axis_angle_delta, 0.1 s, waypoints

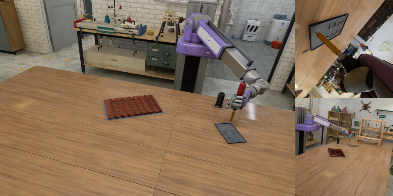R 675 214 134, 15 -98 -10, 97 17 -20, 0, tips 36 64 103, 19 31 73, 5 29 74, -8 26 68, -20 28 66. Base. Camera 1623 38 663, -83 -20 -52, -27 96 5

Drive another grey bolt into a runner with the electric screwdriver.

position: 0.0 0.0 0.2; rotation: 0.83 0.12 -0.55 0.6; thumb: -0.2 0.3 -0.2; index: 0.1 0.0 -0.4; middle: 0.0 0.0 0.0; ring: 0.0 -0.1 -0.1; little: 0.2 0.1 -1.3
base: 0.0 0.0 0.0
